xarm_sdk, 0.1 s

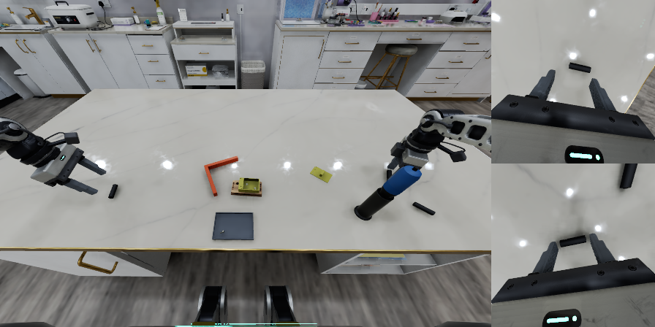R 482 -520 784, -3 -4 -100, -87 49 0, 61. L 425 471 816, 8 -33 -94, -98 -21 -1, 66. Base. Head 0 48. Camera 119 0 1236, 67 0 -74, 0 -100 0
right.set_servo_cartesian([482.2, -519.6, 784.0, 179.9, -2.7, -119.4])
right.set_gripper_position(474)
left.set_servo_cartesian([424.6, 471.3, 815.7, -179.7, -19.9, -77.8])
left.set_gripper_position(511)
base.move(0.0, 0.0, 0.0)
head.move(0.0, 48.0)

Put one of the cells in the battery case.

right.set_servo_cartesian([481.9, -519.6, 784.0, 180.0, -3.1, -119.5])
left.set_servo_cartesian([424.4, 471.4, 815.7, -179.7, -19.9, -77.8])
head.move(0.0, 47.9)
